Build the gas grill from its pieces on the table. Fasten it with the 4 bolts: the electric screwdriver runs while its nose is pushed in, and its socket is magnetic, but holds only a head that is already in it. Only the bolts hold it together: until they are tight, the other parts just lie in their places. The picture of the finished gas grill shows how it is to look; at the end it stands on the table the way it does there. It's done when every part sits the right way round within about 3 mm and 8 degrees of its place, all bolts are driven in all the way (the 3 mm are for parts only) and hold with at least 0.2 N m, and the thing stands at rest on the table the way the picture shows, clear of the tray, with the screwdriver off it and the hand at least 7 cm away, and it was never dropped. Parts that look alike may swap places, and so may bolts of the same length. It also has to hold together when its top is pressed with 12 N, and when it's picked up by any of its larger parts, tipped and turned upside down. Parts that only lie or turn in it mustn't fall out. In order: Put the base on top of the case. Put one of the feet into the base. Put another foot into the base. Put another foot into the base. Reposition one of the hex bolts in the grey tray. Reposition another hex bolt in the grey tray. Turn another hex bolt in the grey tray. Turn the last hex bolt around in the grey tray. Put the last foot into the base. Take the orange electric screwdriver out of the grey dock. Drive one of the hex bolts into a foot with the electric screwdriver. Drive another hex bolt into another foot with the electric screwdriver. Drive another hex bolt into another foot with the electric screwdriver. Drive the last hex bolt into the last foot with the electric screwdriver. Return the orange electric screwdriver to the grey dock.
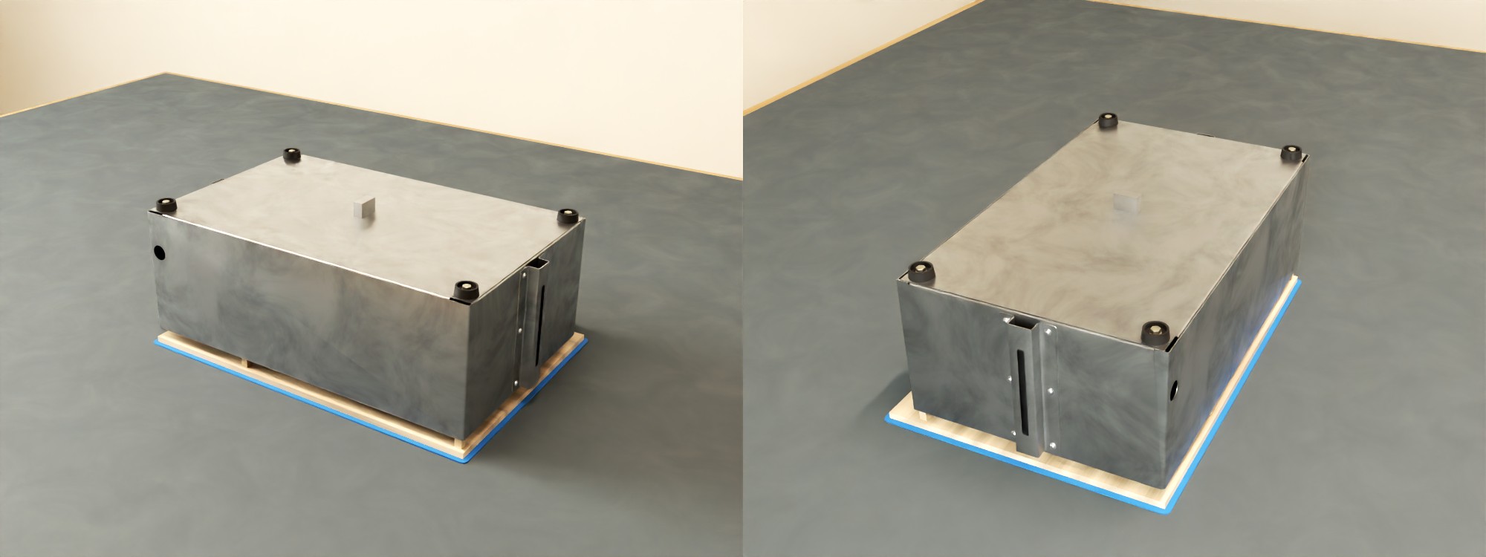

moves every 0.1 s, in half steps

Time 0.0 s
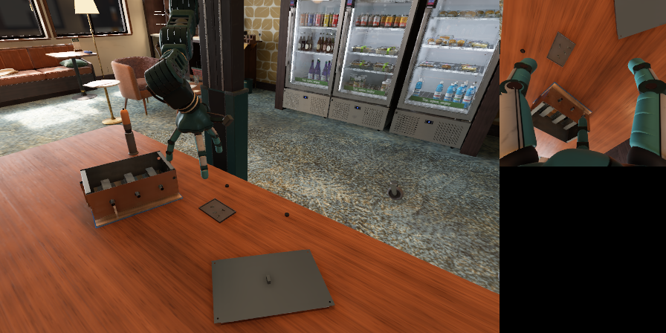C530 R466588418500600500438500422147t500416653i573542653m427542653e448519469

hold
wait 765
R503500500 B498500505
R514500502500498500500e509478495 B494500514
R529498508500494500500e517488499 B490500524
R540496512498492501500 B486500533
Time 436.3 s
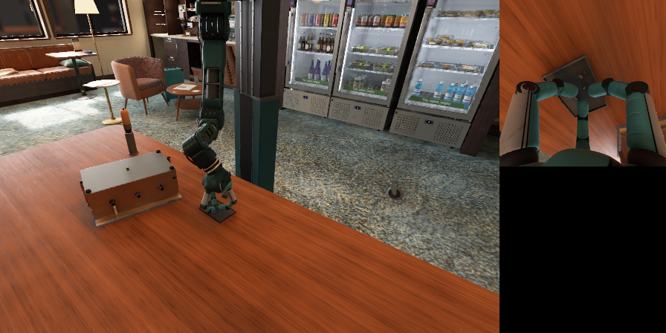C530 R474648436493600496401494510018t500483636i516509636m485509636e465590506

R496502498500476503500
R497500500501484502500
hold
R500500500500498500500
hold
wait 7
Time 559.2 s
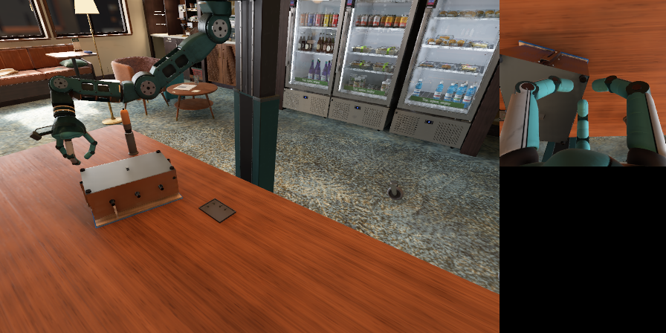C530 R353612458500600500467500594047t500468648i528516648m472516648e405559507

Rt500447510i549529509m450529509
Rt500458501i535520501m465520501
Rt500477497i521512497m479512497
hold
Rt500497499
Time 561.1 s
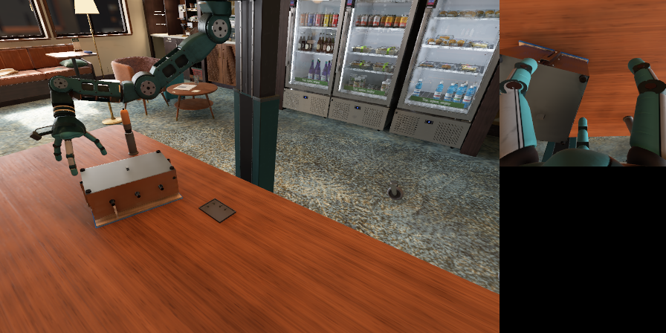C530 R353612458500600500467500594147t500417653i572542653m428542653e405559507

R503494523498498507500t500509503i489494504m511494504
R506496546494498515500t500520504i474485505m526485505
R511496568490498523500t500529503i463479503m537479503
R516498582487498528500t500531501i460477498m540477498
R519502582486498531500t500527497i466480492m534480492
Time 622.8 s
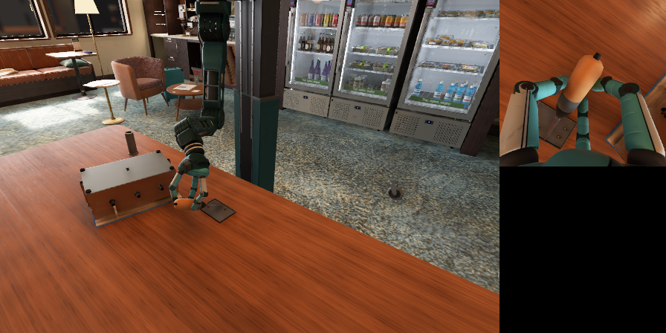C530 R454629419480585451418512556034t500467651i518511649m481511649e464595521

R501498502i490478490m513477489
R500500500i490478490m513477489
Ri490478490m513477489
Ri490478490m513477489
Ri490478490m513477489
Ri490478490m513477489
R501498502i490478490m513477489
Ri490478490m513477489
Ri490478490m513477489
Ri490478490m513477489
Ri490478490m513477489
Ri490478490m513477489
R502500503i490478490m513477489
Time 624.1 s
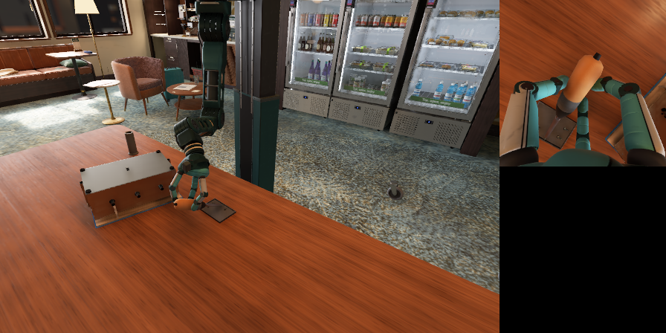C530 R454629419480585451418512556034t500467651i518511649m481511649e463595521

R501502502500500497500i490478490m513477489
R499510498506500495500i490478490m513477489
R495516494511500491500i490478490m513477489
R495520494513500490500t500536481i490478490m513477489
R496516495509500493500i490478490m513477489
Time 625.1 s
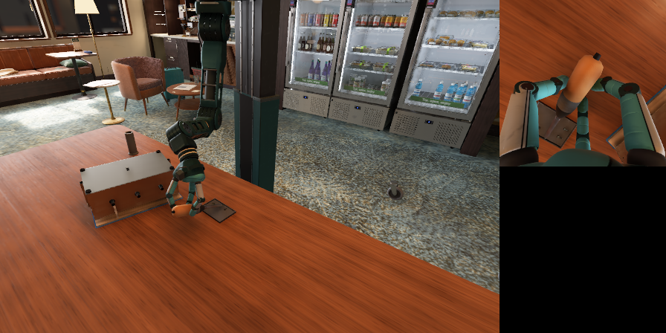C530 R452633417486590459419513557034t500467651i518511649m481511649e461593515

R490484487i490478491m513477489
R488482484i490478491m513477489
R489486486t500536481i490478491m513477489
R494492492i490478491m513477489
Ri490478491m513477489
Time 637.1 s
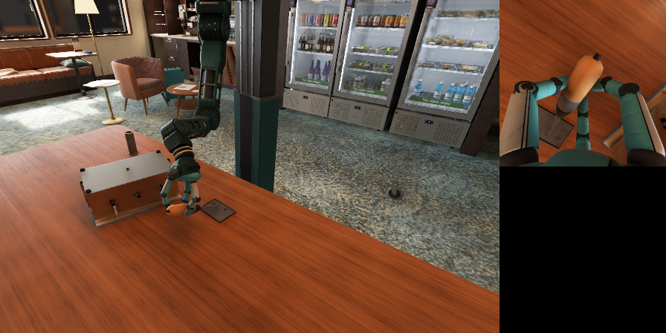C530 R450630414486590459419513557034t500467651i518510649m481511649e460592511

Ri491478491m513477489
Ri491478491m513477489
Ri491478491m513477488
Ri491478491m513477488
Ri491478491m513477489
Ri491478491m513477489
Ri491478491m513477489
Ri491478491m513477488
Ri491478491m513477488
Ri491478491m513477489
Ri491478491m513477489
Ri491478491m513477489
Ri491478491m513477488
Ri491478491m513477488
Ri491478491m513477489
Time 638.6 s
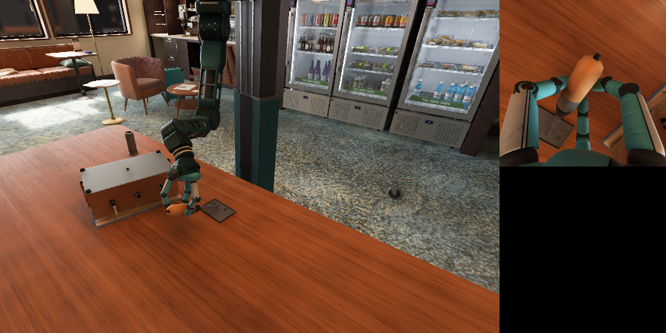C530 R450630414486590459419513557034t500467651i518510649m481511649e460592511

R498492501i491478491m513477489
R498480501i491478491m513477489
R496464508498504504500i491478491m513477488
R493454523497512510500i491478491m513477488
R488452540498518514500i491478491m513477489
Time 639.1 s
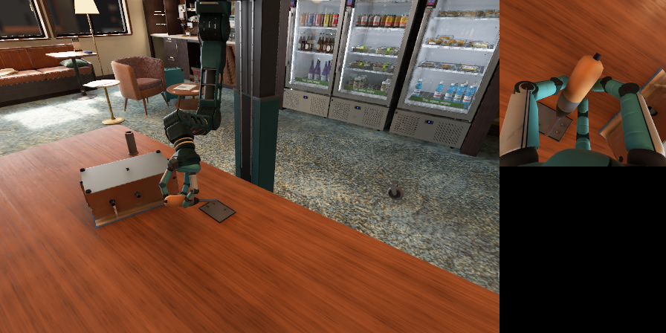C530 R448622417479589459422510561034t500467651i518510649m481511649e461592512

R483454549498524520500i491478491m513477489
R478458553497528522500i491478491m513477489
R475460556499528524500i491478491m513477488
R474460557499528524500i491478491m513477488
R472458558497528522500i491478491m513477489
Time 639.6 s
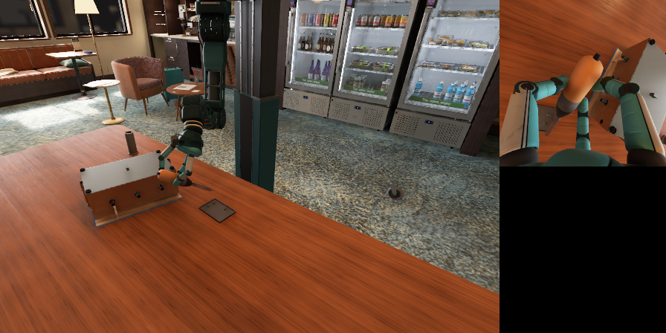C530 R441611433451580466439497579033t500467651i518510649m481511649e465595523

R473456560497528522500i491478491m513477489
R474456561499528524500i491478491m513477489
R476454563500528526500i491478491m513477489
R478454566500528526500i491478492m513477489
R480454565500528526500i491478492m513477489
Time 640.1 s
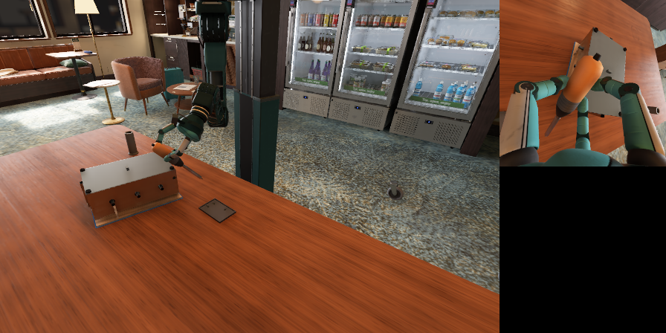C530 R433598450427566480463487592033t500467651i518510649m481511649e468597530

R480454565501528524500i491478492m513477489
R480452565501528524500i491478491m513477489
R479452563500528526500t500535481i491478491m513477489
R477454561500528526500i491479491m512477489
R474458561500528526500i492479491m512477489
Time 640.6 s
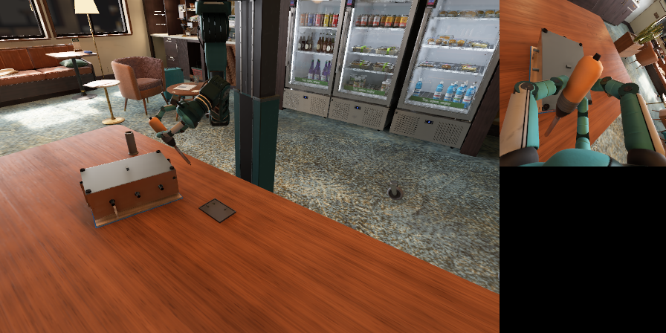C530 R426585468412547501492483598033t500467651i518510649m481511649e469597535

R473460560500528526500i492479492m512477490
R472464558497528525500i492479491m512477489
R472466555496528524500t500536481i491478492m513477489
R471468554496528524500i491478492m513477489
R471472551496528524500i491478492m513477489
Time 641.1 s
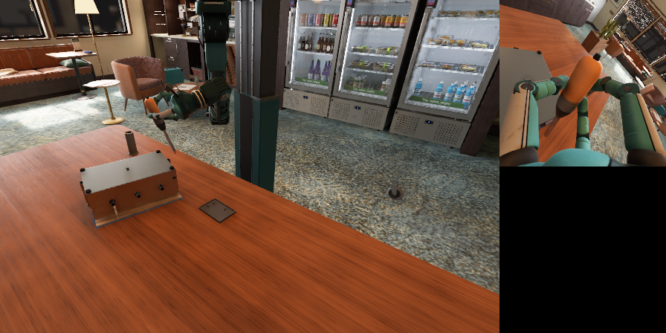C530 R418575485407527524522488597033t500467651i518510649m481511649e468598539

R472476548497526525500i491478491m512477489
R472480545497526525500t500535481i491479491m512477489
R474484544496526527500i492479492m512478490
R479498537496522524500t500535482i492479492m512478490
R484516528499516518500i492479492m512478490
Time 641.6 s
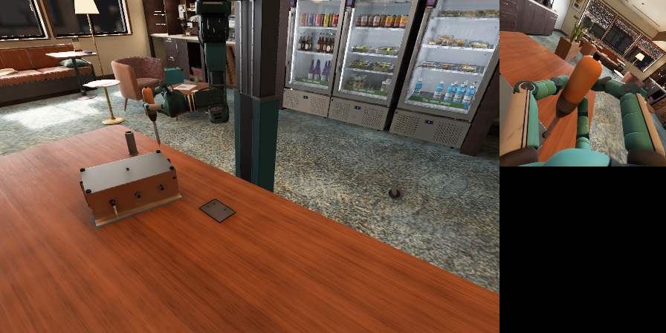C530 R411572497411507545545499589033t500467651i518510649m481511649e467598545

R490522516502510512500i492479492m512478490
R496522508i492479492m512478490
R500516503498502501500i492479492m512478490
Ri492479492m512478490
Ri492479492m512478490
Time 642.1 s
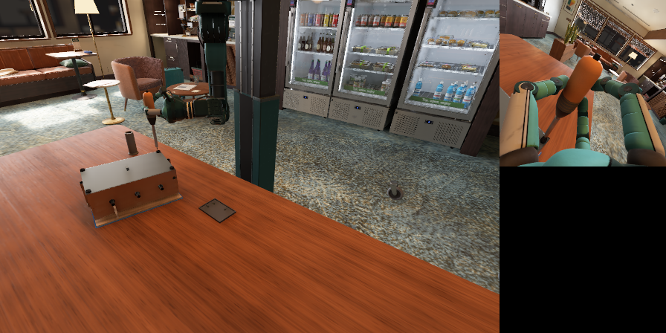C530 R410576498412504548548501588033t500467651i518510649m481511649e467597548

Ri492479492m511478490
Ri492479492m511478490
Ri492479492m511478490
Ri492479492m511478490
Ri492479492m511478490
Ri492479492m511478490
Ri492479492m511478490
Ri492479492m511478490
Ri492479492m511478490
Ri492479492m511478490
Ri492479492m511478490
Ri492479492m511478490
Ri492479492m511478490
Ri492479492m511478490
Ri492479492m511478490
Ri492479492m511478490
Ri492479492m511478490
Ri492479492m511478490
Ri492479492m511478490
Ri492479492m511478490
Ri492479492m511478490
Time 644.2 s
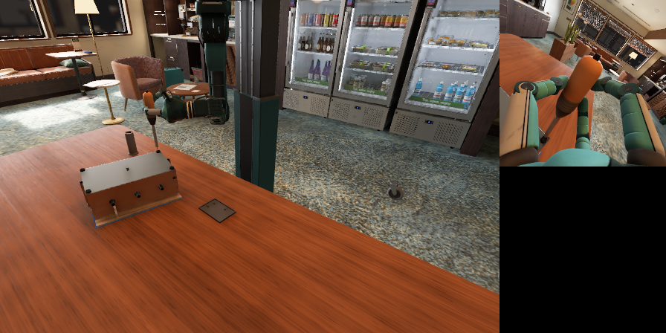C530 R410576498412504548548501588033t500467651i518510649m481511649e467597548

Ri492479492m511478490
Ri492479492m511478490
Ri492479492m511478490
Ri492479492m511478490
Ri492479492m511478490
Ri492479492m511478490
Ri492479492m511478490
Ri492479492m511478490
Ri492479492m511478490
Ri492479492m511478490
Ri492479492m511478490
Ri492479492m511478490
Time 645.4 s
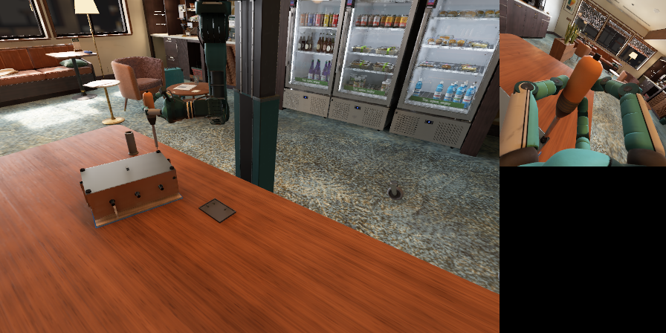C530 R410576498412504548548501588033t500467651i518510649m481511649e467597548

Ri492479492m511478490
Ri492479492m511478490
Ri492479492m511478490
Ri492479492m511478490
Ri492479492m511478490
Ri492479492m511478490
Ri492479492m511478490
Ri492479492m511478490
Ri492479492m511478490
Ri492479492m511478490
Ri492479492m511478490
Ri492479492m511478490
Ri492479492m511478490
Ri492479492m511478490
Ri492479492m511478490
Ri492479492m511478490
Ri492479492m511478490
Ri492479492m511478490
Ri492479492m511478490
Ri492479492m511478490
R502500499i492479492m511478490
R503504500i492479492m511478490
R503506500i492479492m511478490
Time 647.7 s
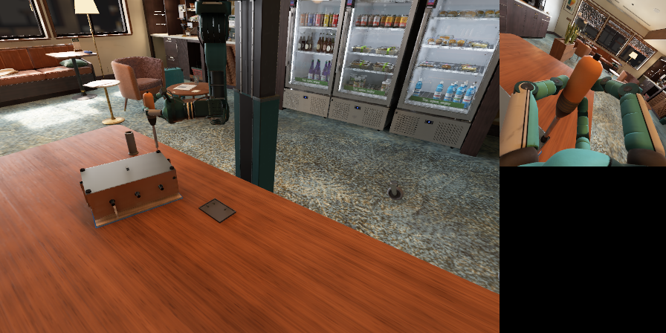C530 R410577498412504548548501588033t500467651i518510649m481511649e467597548

R503506500i492479491m511478490
R503506500i492479491m511478490
Ri492479492m511478490
Ri492479492m512478490
Ri492479492m512478490
Ri492479492m512478490
Ri492479492m512478490
Ri492479492m512478490
Ri492479492m512478490
Ri492479492m512478490
Ri492479492m512478490
Ri492479492m512478490
Ri492479492m512478490
Ri492479492m512478490
Ri492479492m512478490
Ri492479492m512478490
Ri492479492m512478490
Ri492479492m512478490
Ri492479492m512478490
Ri492479492m512478490
Ri492479492m512478490
Ri492479492m512478490
Ri492479492m512478490
Ri492479492m512478490
Ri492479492m512478490
Ri492479492m512478490
Ri492479492m512478490
Ri492479492m512478490
Ri492479492m512478490
Ri492479492m512478490
Ri492479492m512478490
Ri492479492m512478490
Ri492479492m512478490
Ri492479492m512478490
Ri492479492m512478490
Ri492479492m512478490
Ri492479492m512478490
R500500500i492479492m512478490
R500502500i492479492m512478490
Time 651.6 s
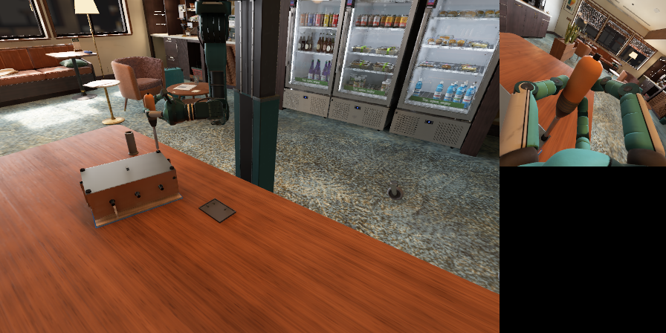C530 R411578498412504548548501588033t500467651i518510649m481511649e467597549

R500504500i492479492m512478490
Ri492479492m512478490
R500500500i492479492m512478490
R500500500i492479492m512478490
Ri492479492m512478490
Ri492479492m512478490
R500500503i492479492m512478490
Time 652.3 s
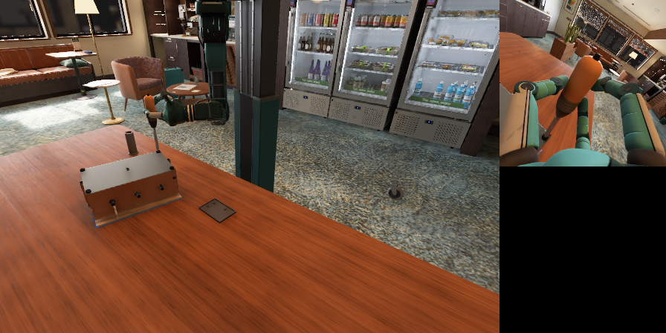C530 R411579498412504548548501588033t500467651i518510649m481511649e467597549

Ri492479492m512478490
R500502500i492479492m512478490
Ri492479492m512478490
Ri492479492m512478490
R501500502i492479492m512478490
R501502502i492479492m512478490
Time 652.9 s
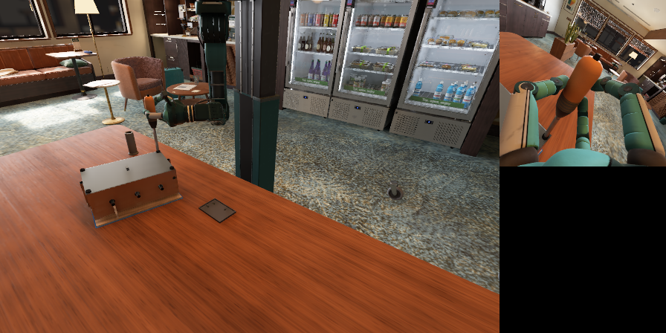C530 R411579498412504548548501588033t500467651i518510649m481511649e467597549

Ri492479492m512478490
R500500500i492479492m512478490
R500500500i492479492m512478490
Ri492479492m512478490
Ri492479492m511478490
Ri492479492m511478490
R500500500i492479492m511478490
Ri492479492m511478490
Ri492479492m511478490
Ri492479492m511478490
Ri492479492m511478490
Ri492479492m511478490
Ri492479492m511478490
Ri492479492m511478490
Ri492479492m511478490
Ri492479492m511478490
Ri492479492m511478490
Ri492479492m511478490
Ri492479492m511478490
Ri492479492m511478490
Ri492479492m511478490
Ri492479492m511478490
Ri492479492m511478490
Ri492479492m511478490
Ri492479492m511478490
Ri492479492m511478490
Ri492479492m511478490
Ri492479492m511478490
Ri492479492m511478490
Ri492479492m511478490
Ri492479492m511478490
Ri492479492m511478490
Ri492479492m511478490
Ri492479492m511478490
Ri492479492m511478490
Ri492479492m511478490
Ri492479492m511478490
Ri492479492m511478490
Ri492479492m511478490
Ri492479492m511478490
Ri492479492m511478490
Ri492479492m511478490
Ri492479492m511478490
Ri492479492m511478490
Ri492479492m511478490
Ri492479492m511478490
Ri492479492m511478490
Ri492479492m511478490
Ri492479492m511478490
Ri492479492m511478490
Ri492479492m511478490
Ri492479492m511478490
Ri492479492m511478490
Ri492479492m511478490
Ri492479492m511478490
Ri492479492m511478490
Ri492479492m511478490
Ri492479492m511478490
Ri492479492m511478490
Ri492479492m511478490
Ri492479492m511478490
Ri492479492m511478490
Ri492479492m511478490
Ri492479492m511478490
Ri492479492m511478490
Ri492479492m511478490
Ri492479492m511478490
Ri492479492m511478490
Ri492479492m511478490
Ri492479492m511478490
Ri492479492m511478490
Ri492479492m511478490
Ri492479492m511478490
Ri492479492m511478490
Ri492479492m511478490
Ri492479492m511478490
Ri492479492m511478490
Ri492479492m511478490
Ri492479492m511478490
Ri492479492m511478490
Ri492479492m511478490
Ri492479492m511478490
Ri492479492m511478490
R500502500i492479492m511478490
R500504500i492479492m511478490
Ri492479492m511478490
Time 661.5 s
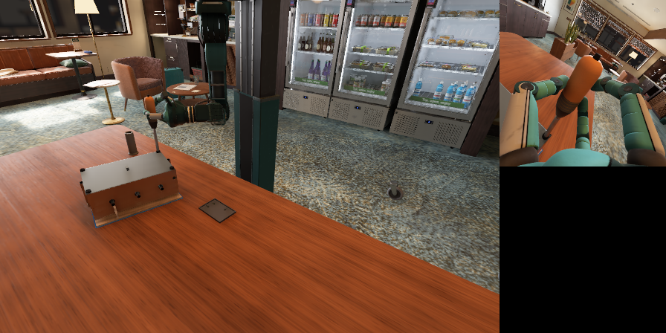C530 R411580498412504548548501588033t500467651i518510649m481511649e467597549

R500504500i492479492m511478490
R500506500i492479492m511478490
R503506500i492479492m511478490
R501504502i492479492m511478490
R500504503i492479492m511478490
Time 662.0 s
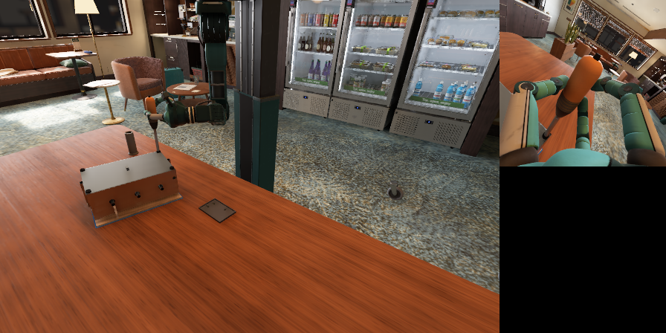C530 R411580499412504548548501588033t500467651i518510649m482511649e467597550

Ri492479492m511478490
R498506501i492479492m511478490
R496506501i492479492m511478490
R496504498i492479492m511478490
R498504497i491479492m511478491
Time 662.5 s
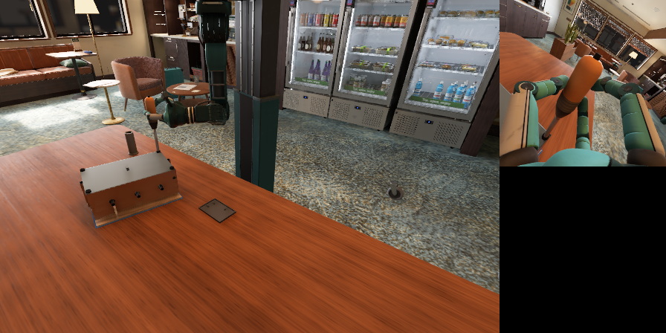C530 R411581499412504548548502588033t500467651i518510649m482511649e467597550

R499506496i491479492m511478491
R499506496i492479492m511478491
R501506494i492479491m511478490
Rt500534482i492479491m510478490
R502504499t500534483i492479492m510479491
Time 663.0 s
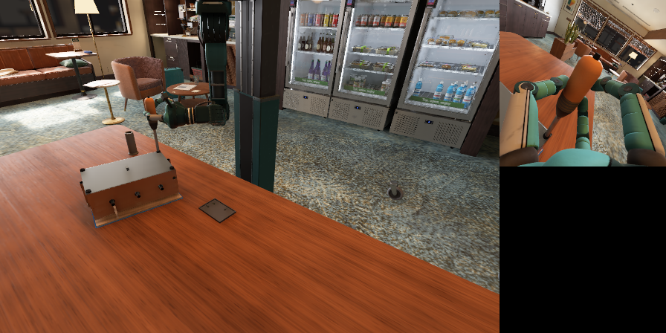C530 R411581498412503548548501588033t500467651i518510649m482511649e467597549

R503504500i492480493m510479491
R503506500t500534482i492479492m510478490
R501506502i492479492m510478490
R500506503i492479492m510478490
Ri492479492m510478490
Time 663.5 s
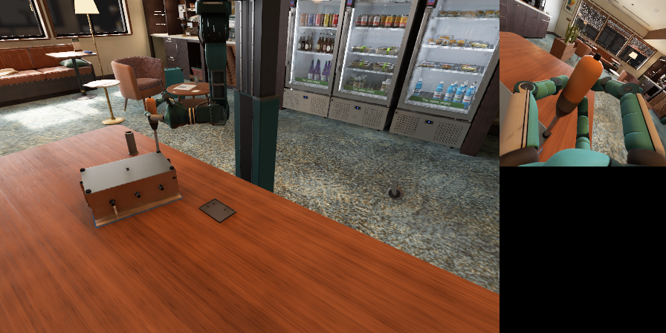C530 R411581499412503548548502588033t500467651i518510649m482511649e467597550

R497504500t500535482i492479492m510478490
R496506498i491479492m511478490
Ri491479492m511478490
Ri491479491m511478490
Ri491479491m510478490
